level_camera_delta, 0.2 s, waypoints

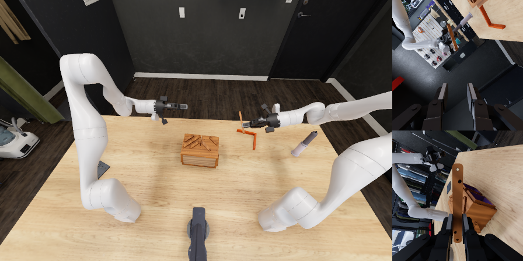R 266 583 519, -95 31 5, 30 86 41, 13. L -70 538 609, 100 2 1, -2 74 67, 31. Camera 1581, 0 77 64, 100 0 0

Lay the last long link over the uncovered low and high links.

R453491516484506514487 L506500505479501499500
